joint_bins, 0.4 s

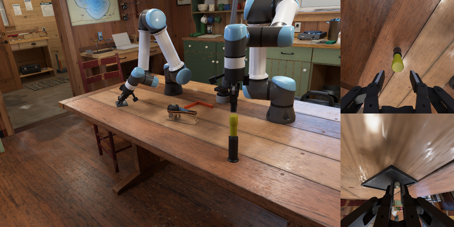R joints -18 23 147 196 120 -135, 461 -540 31, 21 -60 -77, 94 33 0, 14. L joints -18 2 102 103 90 -79, 571 450 255, 0 0 -100, -87 -49 0, 56. Camera 1416 995 641, -63 -68 -38, -71 70 -8

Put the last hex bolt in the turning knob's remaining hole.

128 117 128 116 128 128 26 128 128 128 128 128 128 166
